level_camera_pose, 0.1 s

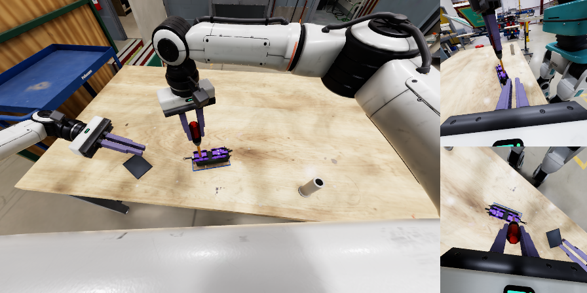R -79 370 299, 0 100 0, -92 0 -39, 30. L -273 421 270, 92 37 -13, -14 0 -99, 10. Base. Head -2 56. Camera 594, 0 83 56, 100 0 0
R480593325500600500408500461030 L432605317592537487486500401010 B500500500 E500500

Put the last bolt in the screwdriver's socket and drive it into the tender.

R480594325500600500408500461020 L432605318592537487486500401010
